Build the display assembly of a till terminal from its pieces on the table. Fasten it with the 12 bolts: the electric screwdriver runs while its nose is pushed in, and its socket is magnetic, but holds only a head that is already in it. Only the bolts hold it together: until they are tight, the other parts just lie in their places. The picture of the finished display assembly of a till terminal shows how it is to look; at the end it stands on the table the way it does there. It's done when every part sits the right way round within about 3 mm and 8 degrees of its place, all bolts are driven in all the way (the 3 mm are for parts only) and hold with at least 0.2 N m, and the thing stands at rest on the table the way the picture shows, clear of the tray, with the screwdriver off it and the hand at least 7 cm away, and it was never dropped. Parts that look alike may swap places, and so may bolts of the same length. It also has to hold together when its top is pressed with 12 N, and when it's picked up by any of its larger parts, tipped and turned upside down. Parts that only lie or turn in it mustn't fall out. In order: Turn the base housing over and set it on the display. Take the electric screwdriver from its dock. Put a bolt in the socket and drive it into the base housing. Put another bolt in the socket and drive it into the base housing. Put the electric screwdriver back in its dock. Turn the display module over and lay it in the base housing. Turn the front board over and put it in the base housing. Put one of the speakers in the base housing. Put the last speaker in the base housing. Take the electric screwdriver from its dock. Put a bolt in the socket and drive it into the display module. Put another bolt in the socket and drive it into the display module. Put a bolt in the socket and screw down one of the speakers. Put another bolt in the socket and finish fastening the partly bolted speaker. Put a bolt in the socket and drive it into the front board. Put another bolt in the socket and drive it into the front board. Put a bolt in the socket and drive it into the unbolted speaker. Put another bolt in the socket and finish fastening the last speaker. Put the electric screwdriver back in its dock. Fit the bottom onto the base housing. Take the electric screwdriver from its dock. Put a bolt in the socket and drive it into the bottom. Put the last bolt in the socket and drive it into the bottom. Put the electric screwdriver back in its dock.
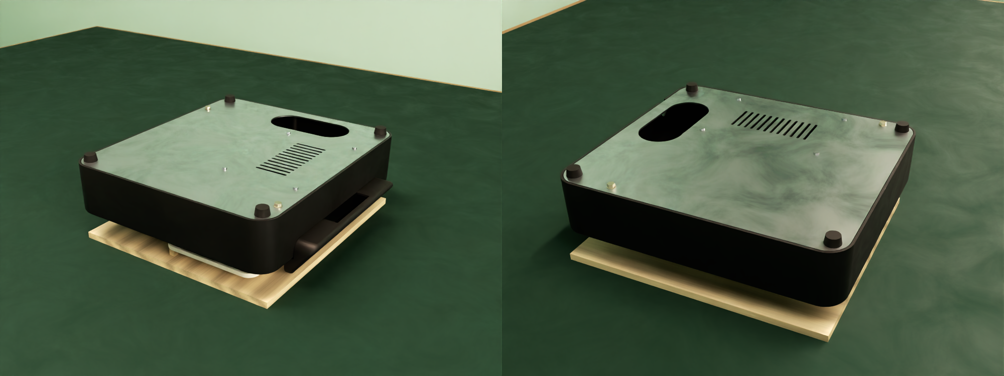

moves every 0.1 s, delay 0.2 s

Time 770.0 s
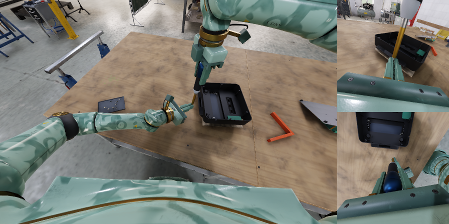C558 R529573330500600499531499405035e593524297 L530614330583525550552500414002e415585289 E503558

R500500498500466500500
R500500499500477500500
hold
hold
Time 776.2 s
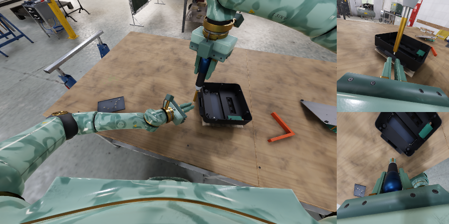C558 R532568331500600499575499434035e594524297 L530613330583525550552500414010e415584289 E503558

R541503526 L460505504490500514503
R541503526501500500500 L450504505488500516503
R541502527 L445502504487500518500
R540502529 L444500503486500519496
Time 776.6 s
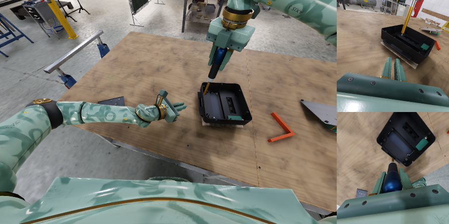C558 R546567341500600499575500434035e599526294 L519614331578541547552499415011e407571295 E503558

R538506528 L445500502486499519500
R531512525 L446501501486499519500
R521518518 L448501500487499519505e511428503
R510520510 L452500501488499517500e516438501
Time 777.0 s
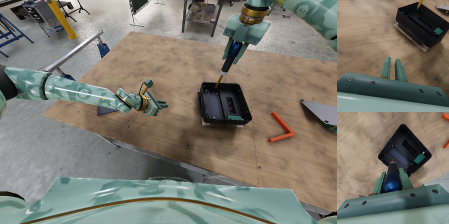C558 R564569353499600499575500434035e601530294 L495615332564567538553497415013e398542299 E503558

R504520505 L457500502490499515500e516452499
R501519502 L456501503491499515500e505471495
R500513500e501511499 L452499502490499517500e492486491
R499511497 L447502499487499518500e482502490
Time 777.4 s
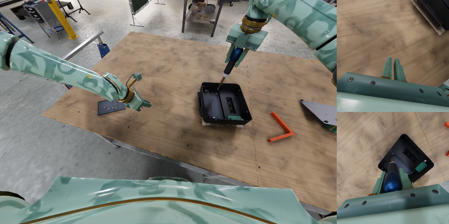C558 R570579359500600500575500434035e600536295 L475616333545585525555495417008e402518300 E503558

L445501500486500519500e479510489
L443499501487500519500e481512490
L441499499487499520500e486514493
L441501499487499520500e490515496
